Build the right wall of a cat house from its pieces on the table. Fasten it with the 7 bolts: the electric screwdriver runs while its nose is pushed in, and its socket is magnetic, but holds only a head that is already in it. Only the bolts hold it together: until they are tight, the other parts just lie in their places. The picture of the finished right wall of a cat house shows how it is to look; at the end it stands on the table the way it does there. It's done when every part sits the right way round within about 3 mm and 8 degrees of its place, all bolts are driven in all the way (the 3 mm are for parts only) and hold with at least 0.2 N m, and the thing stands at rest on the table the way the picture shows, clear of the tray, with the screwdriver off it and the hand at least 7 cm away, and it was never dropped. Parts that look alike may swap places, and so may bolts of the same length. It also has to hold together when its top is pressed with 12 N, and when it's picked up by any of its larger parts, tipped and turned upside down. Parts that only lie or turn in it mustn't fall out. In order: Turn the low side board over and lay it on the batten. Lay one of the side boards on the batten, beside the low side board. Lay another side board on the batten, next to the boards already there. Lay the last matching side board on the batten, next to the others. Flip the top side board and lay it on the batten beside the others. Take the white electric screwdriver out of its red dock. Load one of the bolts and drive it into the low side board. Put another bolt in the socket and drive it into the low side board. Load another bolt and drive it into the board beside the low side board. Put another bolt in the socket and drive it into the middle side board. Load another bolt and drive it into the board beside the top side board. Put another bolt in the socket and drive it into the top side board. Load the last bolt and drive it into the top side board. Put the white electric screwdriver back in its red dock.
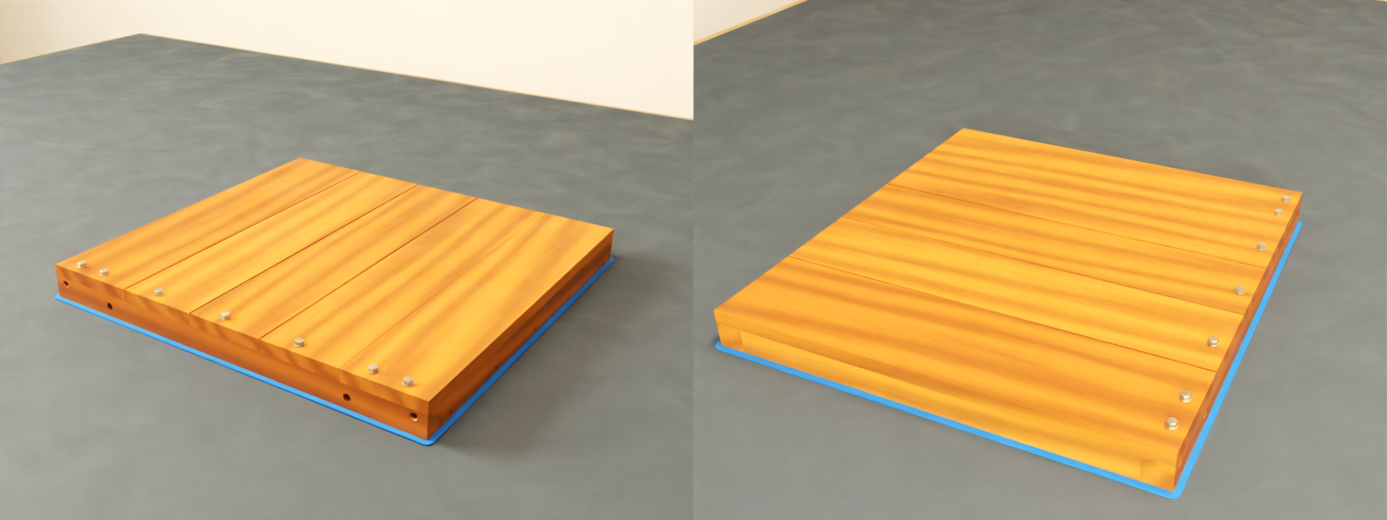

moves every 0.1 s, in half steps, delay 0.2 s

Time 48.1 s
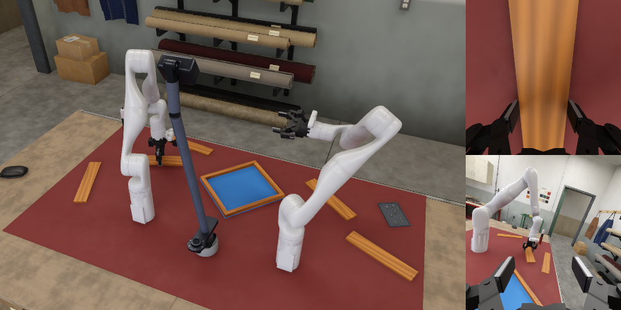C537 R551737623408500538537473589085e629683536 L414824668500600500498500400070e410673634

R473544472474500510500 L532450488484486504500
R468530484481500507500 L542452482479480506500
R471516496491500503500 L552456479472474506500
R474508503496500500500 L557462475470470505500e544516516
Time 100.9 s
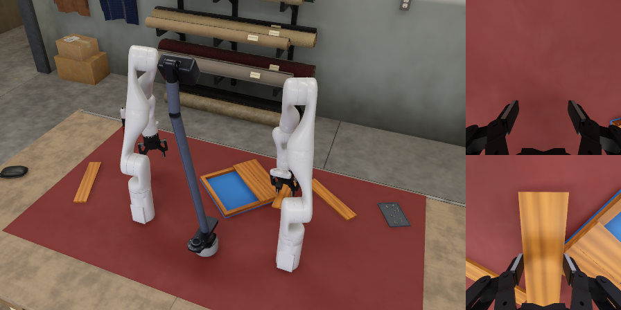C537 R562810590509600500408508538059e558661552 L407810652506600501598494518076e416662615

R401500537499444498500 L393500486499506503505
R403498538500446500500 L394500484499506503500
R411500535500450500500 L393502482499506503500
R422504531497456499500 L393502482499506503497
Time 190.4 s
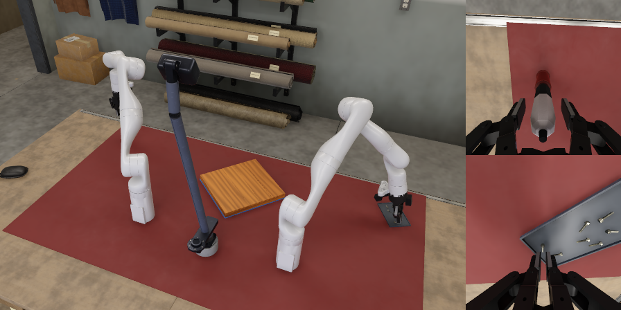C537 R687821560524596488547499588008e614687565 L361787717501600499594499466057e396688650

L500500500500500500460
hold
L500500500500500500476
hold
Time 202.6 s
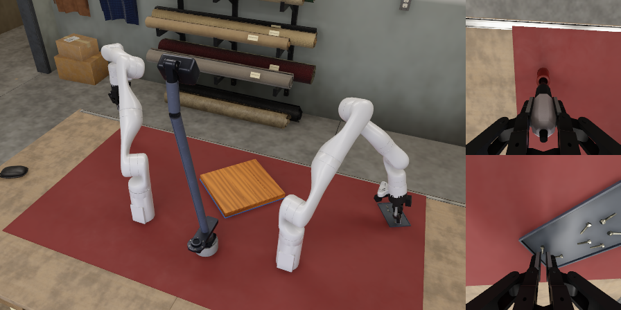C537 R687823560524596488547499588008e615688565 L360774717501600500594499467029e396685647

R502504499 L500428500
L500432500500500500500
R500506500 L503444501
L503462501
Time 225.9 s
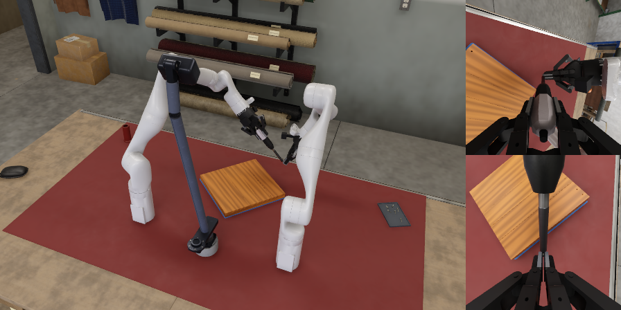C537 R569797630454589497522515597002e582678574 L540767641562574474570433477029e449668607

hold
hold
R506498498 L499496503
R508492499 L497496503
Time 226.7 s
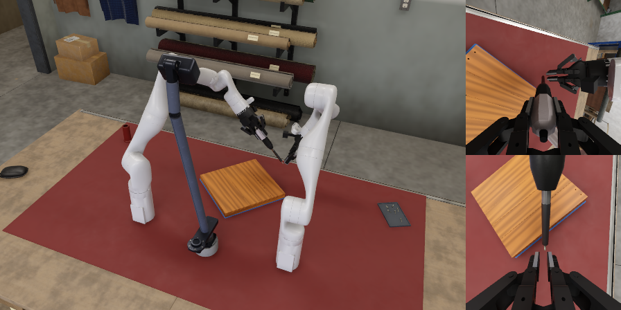C537 R572795629454589497522515596012e583678574 L539767642561575475572434476029e450668607

R576502470496510489500e508492486 L447510569516498532500
R588510461495512487500 L442510573518500536500
R594514455494512485500 L447512569519500534500
R596518454496512484497 L456512559517498528500
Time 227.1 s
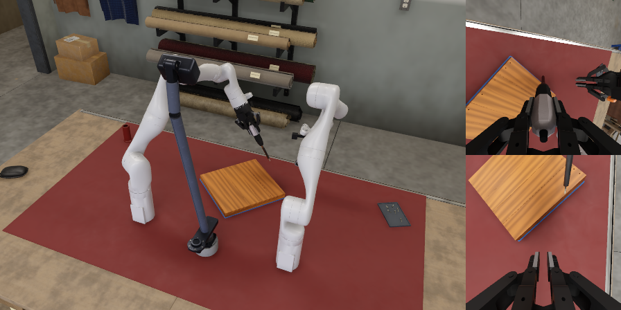C537 R587795623461592497530515594012e585676570 L529769656541590485585456470029e454670606

R595520452496512482500 L470514541511498519500
R595520452494512483500e511500496 L484516525507500512500
R595520452494512483500 L493520511
R595522452494512483500 L499520503
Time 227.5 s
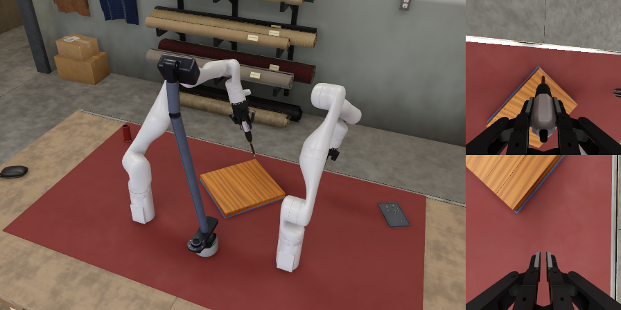C537 R605798614471596498539514591008e588675568 L522772665528596493590471468029e458672607

R596520454494512483500 L498516501
R595518456496514482500 L500516500
R595520456496514482500e517510505 L500510500
R597520456496512482500 L500506500
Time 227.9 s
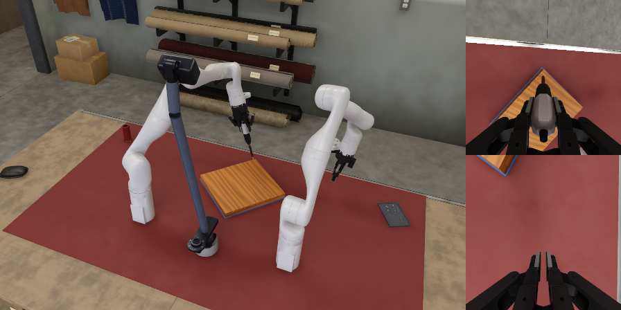C537 R625802604481598496548513587008e592676567 L522776666526596494591473467029e460674608

R600520459494512483500
R602520458494512483500
R596520460496512482500
R596520454495512481500e523522511
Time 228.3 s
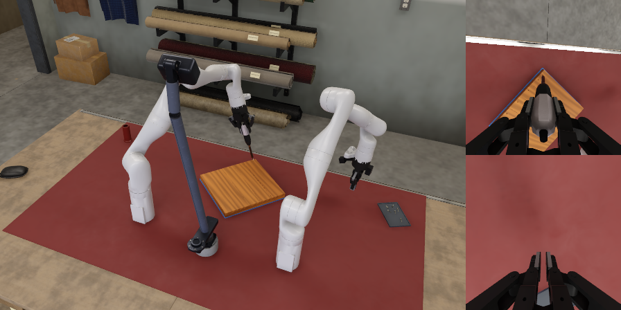C537 R646806595493599493558510581008e597679568 L522778666526596494591473468029e460674608

R596520454496512482500
R596522454496512482500
R592522455496512484500
R582524461494510485500
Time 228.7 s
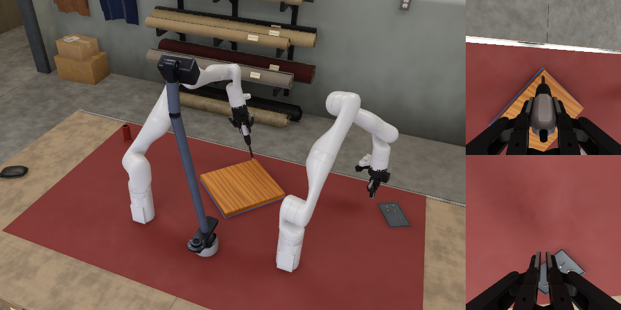C537 R666811586504599490566505575008e604684569 L522778666526596494591473468029e460674608

R565526468496508489500e525530514
R547528478498506490500
R533524486499506492500
R517522494
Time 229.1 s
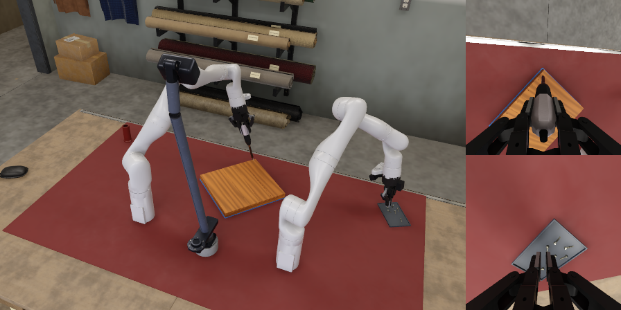C537 R683817578513598486571501570008e612691572 L522778666526596494591473468029e460674608

R508518497
R502512499
R499506503
hold
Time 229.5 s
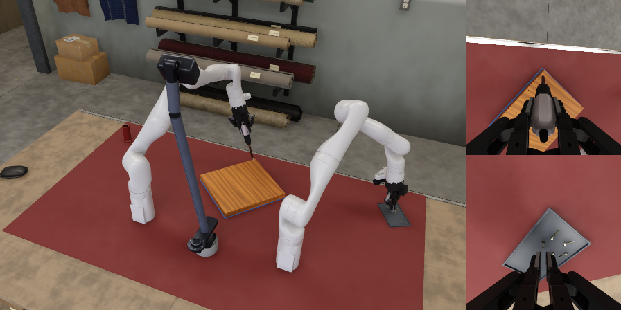C537 R686820576514598486572500569008e614694573 L522778666526596494591473468029e460674608

hold
R500500500
hold
hold
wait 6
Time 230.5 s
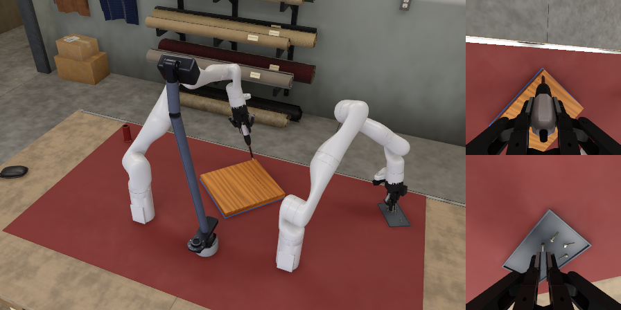C537 R685821577514598486572499569008e614694573 L522778666526596493591473468029e460674608

hold
hold
hold
hold
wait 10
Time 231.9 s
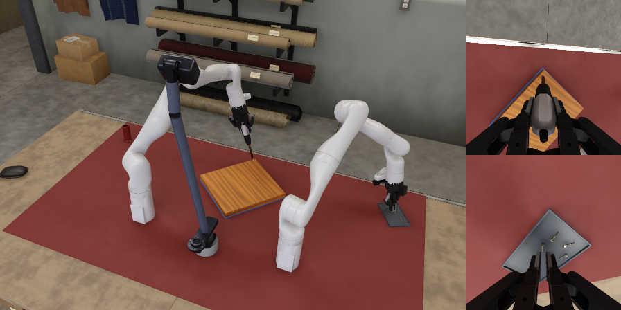C537 R685821577514598486572499569008e614694573 L522778666526596493591473468029e460674608

hold
hold
hold
hold
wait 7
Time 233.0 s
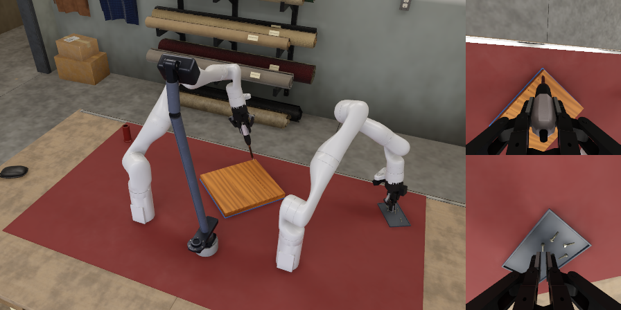C537 R685821577514598486572499569008e614694573 L522778666526596494591473468029e460674608

L501500502
L501502502
L503504501
L503504501
L500504500
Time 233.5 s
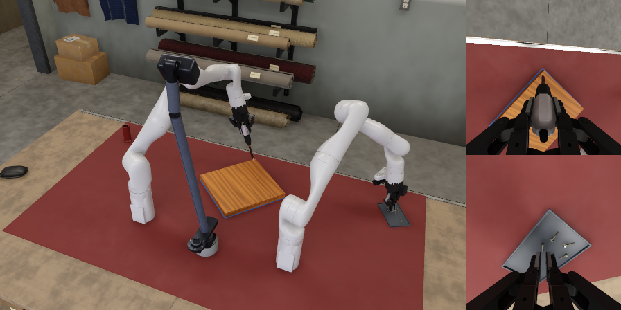C537 R685821577514598486572499569008e614694573 L522778666526596493591473468029e460674608

L500502500
L498500501
hold
L496500501
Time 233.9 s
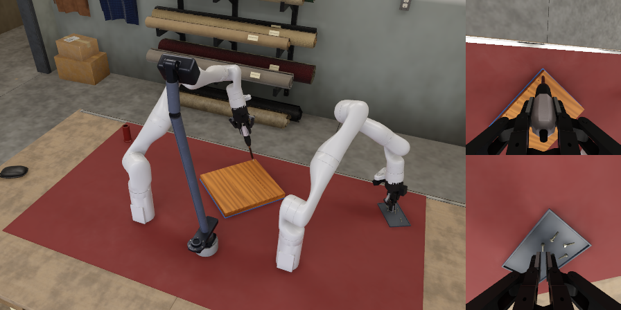C537 R685821577514598486572499569008e614694573 L522779666526596493591473468029e461675609

L500500500501500502500
L508498499503500508500
L518496496503500514500
L525496493504500518500
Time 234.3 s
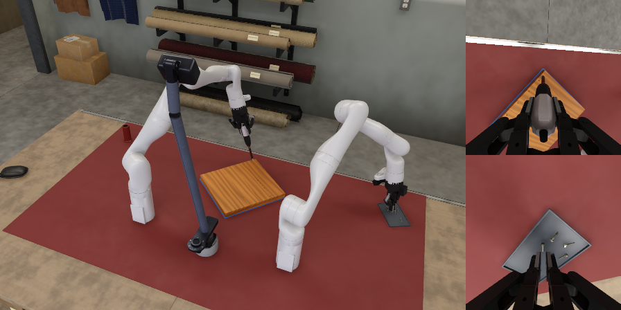C537 R685821577514598486572499569008e614694573 L522779666526596494591473468029e461675609

L530498493506500521500
L531496493506500523500
L531498491506500521500
L528496494504500518500
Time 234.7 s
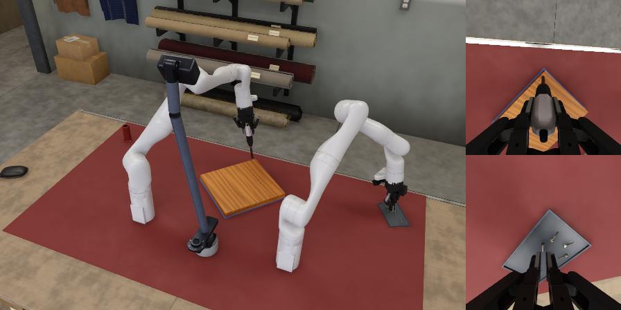C537 R685821577514598486572499569008e614694573 L527779665512599497593487467029e472682606

L521498494502500512500
L512498498502500506500
L506500500501500502500
hold
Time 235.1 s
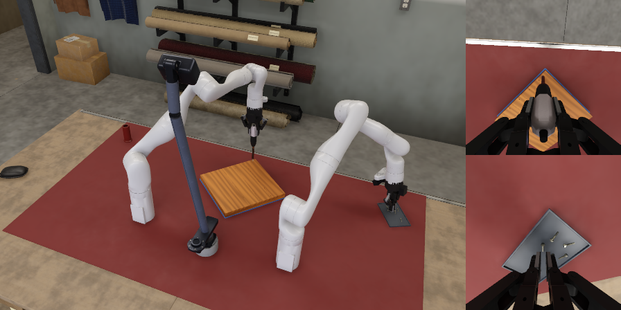C537 R685821577514598486572499569008e614694573 L532778663501600499594499467029e478688606

L500498500
hold
hold
hold
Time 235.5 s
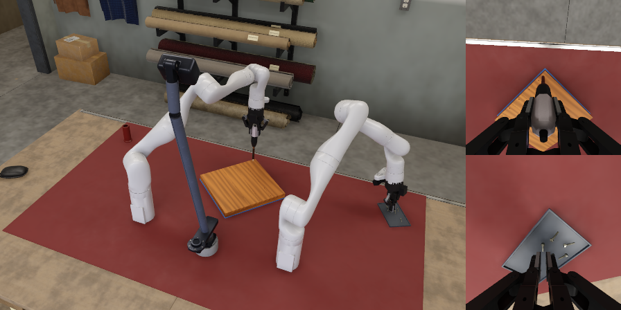C537 R685821577514598486572499569008e614694573 L533778663500600499594499467029e479688606

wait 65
R500502500 L500500500
R500506500 L500502500
R497510499 L497506499
R497514499 L497508499
R497514499 L500508500
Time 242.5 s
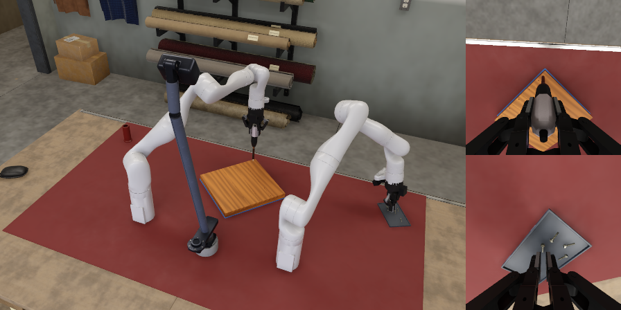C537 R685822577514598486572500569008e614695573 L533779663500600499594499467029e479688606

R497510499 L502506499
R500506500 L500508500
L500510500
L500512500
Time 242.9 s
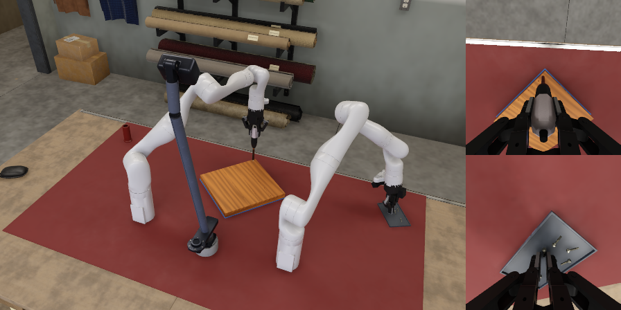C537 R685824576514598486572500569008e615695573 L533780663501600500594499467029e479688606

L500514500
L500514500
hold
R500502500500500500495
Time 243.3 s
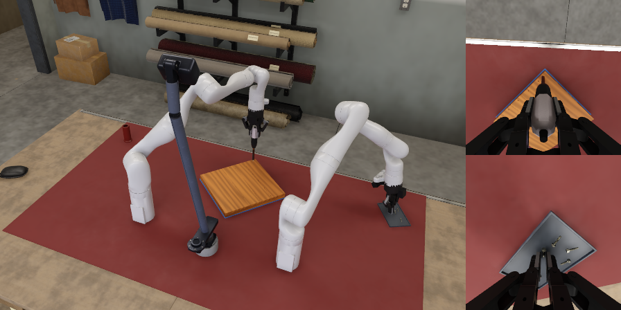C537 R685824577514598486572500569008e615695573 L533781663501600499594499467029e479689606

hold
hold
hold
hold
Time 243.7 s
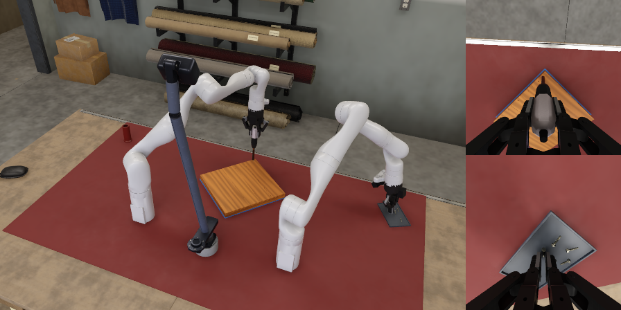C537 R685824577514598486572499569002e615695573 L533781663500600499594499467029e479689607

hold
hold
hold
L500512500
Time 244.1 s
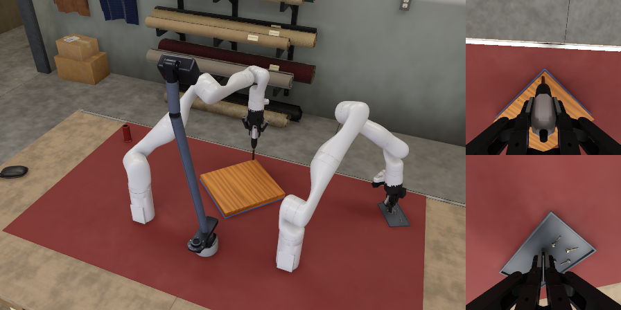C537 R685824577514598486572499569002e615695573 L533781663500600499594499467029e479689607

R500494500
R500486500
R503480501
R503480501
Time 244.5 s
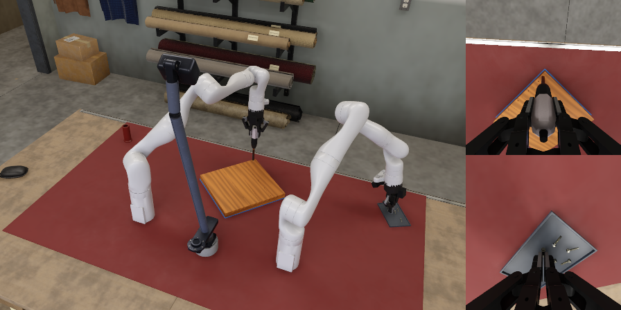C537 R685823576514598486572500569002e615695573 L533781663500600499594499467029e479689607

R500490500 L500512500
hold
L500512500
hold
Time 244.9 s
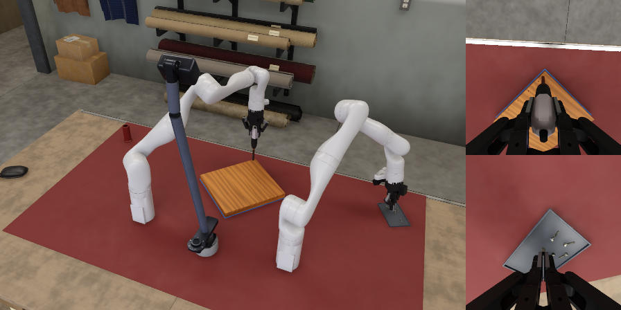C537 R685820577514598486572499569002e614693572 L533781663500600499594499467029e479689607

L500512500
hold
L497512499
hold
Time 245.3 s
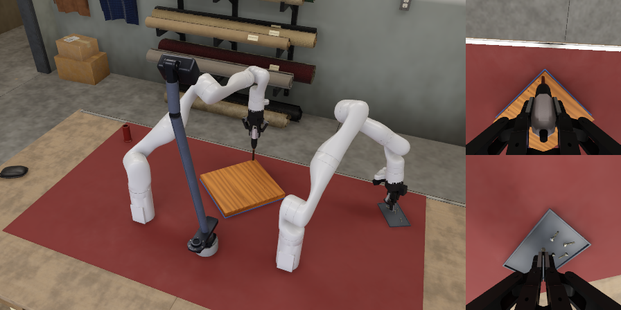C537 R685820577514598486572500569002e614694572 L533781663500600499594499467029e479689607

hold
L500512500
hold
hold
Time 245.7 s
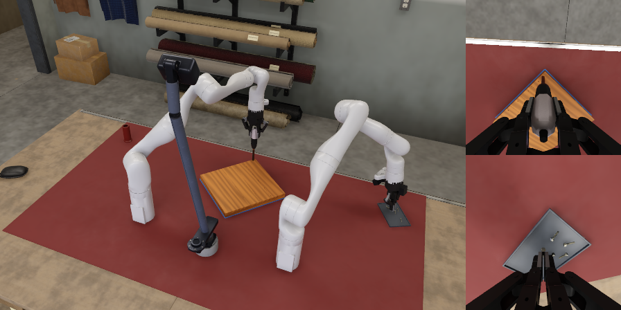C537 R685820577514598486572500569002e614694572 L533781663501600499594499467029e479689606

hold
hold
L500512500
hold
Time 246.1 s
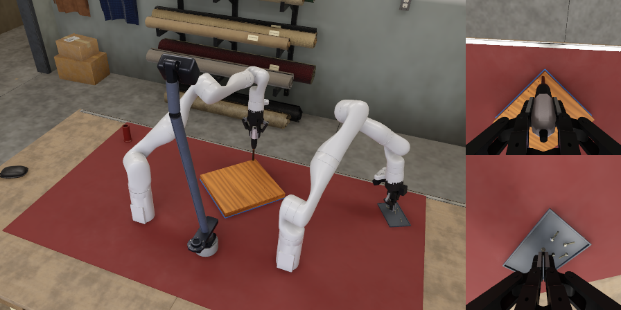C537 R685820577514598486572500569002e614694572 L533782663501600499594499467029e479689607

hold
hold
L500512500
hold
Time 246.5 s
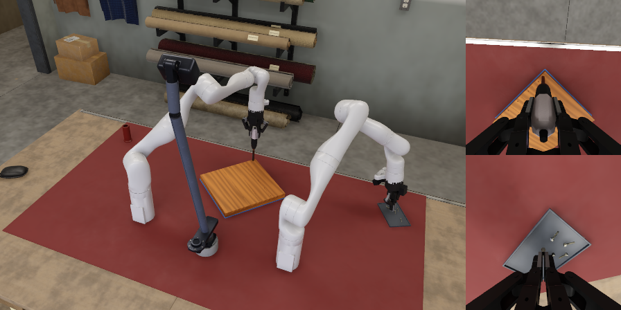C537 R685820577514598486572500569002e614694572 L533782663500600499594499467029e479689607

hold
hold
hold
hold
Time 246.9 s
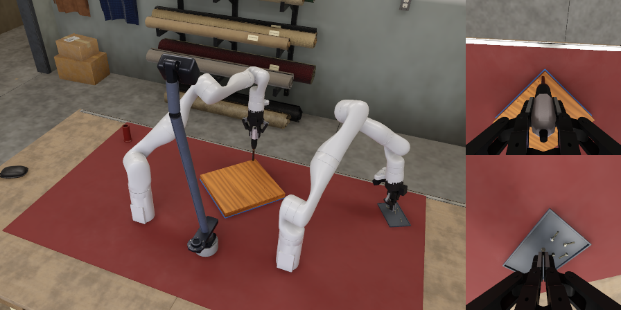C537 R685820577514598486572500569002e614694572 L533782663500600499594499467029e479689607

hold
hold
hold
L500512500
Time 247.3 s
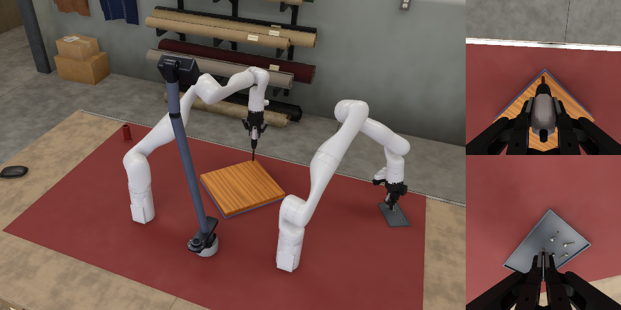C537 R685820577514598486572500569002e614694572 L533782663500600499594500467029e480689607

hold
hold
hold
hold
hold
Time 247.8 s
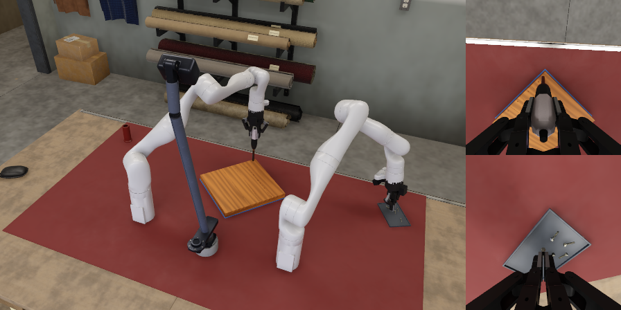C537 R685820577514598486572500569002e614694572 L533782663500600499594499467029e480689607

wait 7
L500508500
L498504501
L500496500
L500486500
L500472500
L500454500
L500454500
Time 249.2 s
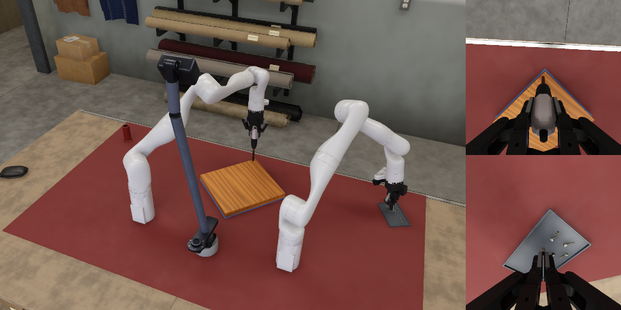C537 R685820577514598486572500569002e614694572 L533782663500600499594499467029e479689607

L497468499
L498480501
L501488502
hold
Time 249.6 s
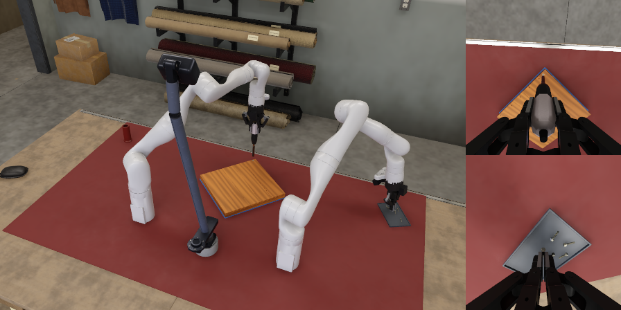C537 R685820577514598486572500569002e614694572 L533773663500600499594499467029e477687607

hold
hold
hold
hold
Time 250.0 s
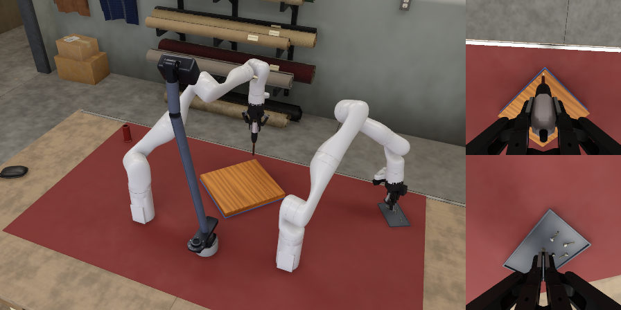C537 R685820577514598486572500569002e614694572 L533772663501600499594499467029e478687607

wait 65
R496500501 L503496497499500498500
R491498503501500502500 L508494493496500495500
R480496509501500504500 L517488483492500490500
R465494515503502508500 L528482473485500482500
R448494521504502511500 L542474457478500474500
R434490529507504514500 L553468446471500468500
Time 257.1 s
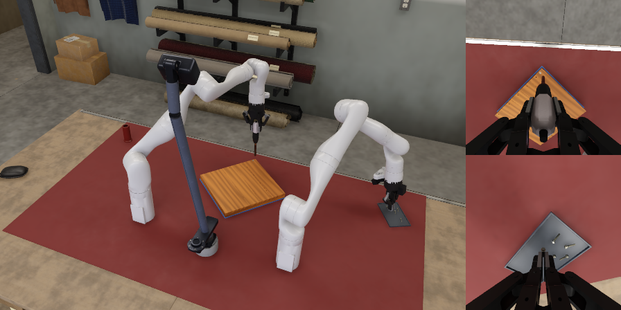C537 R682820578512598486573500569002e613692572 L535771661506600495594493467029e475686608

R421488534509504518500e484478491 L558466442468500465500
R408484538510504522500 L553466448471500468500
R400484541511504524500 L542472457476500475500e483492513
R402480540511504524500 L528478471482500481500
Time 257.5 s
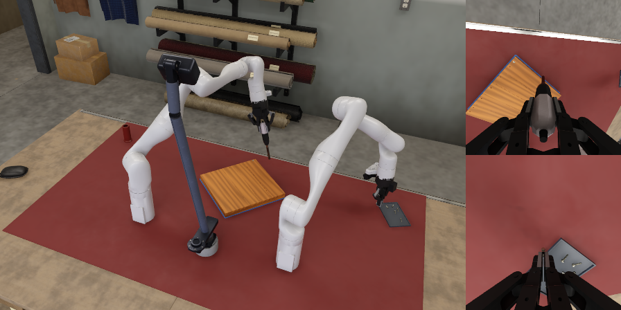C537 R670818583503600491574504567002e610689570 L545766651524595478591470470029e471684612

R401482543511504524500e485480488 L515488484490500489500
R401484543511504524500 L504496494
R399488544512504526500 L502498495
R403486542511504524500 L501498497499500498500
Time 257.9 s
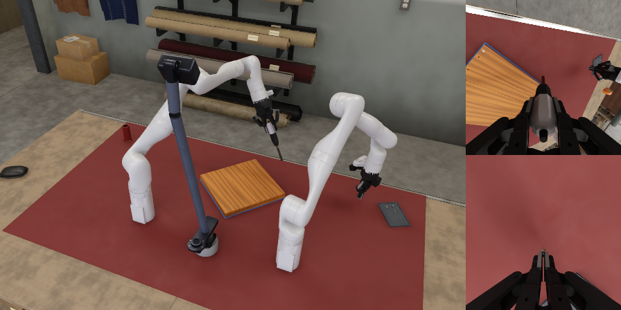C537 R647814593485599500575512566002e606683567 L551762645537587466585454475029e468683614

R406484539511504524500e491488493
R402480540511504524500
R401480539511504524500
R401480543513504523500
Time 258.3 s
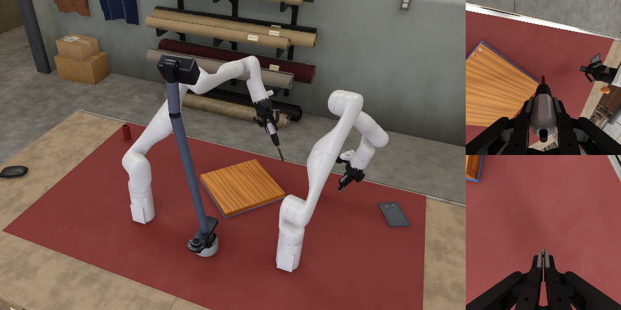C537 R629811601470595507574518565002e604681566 L551762644538586466585453475029e468682614

R403482542511504524500
R403482542511506524500e497498499
R405484542511506524500
R403486542513504523500
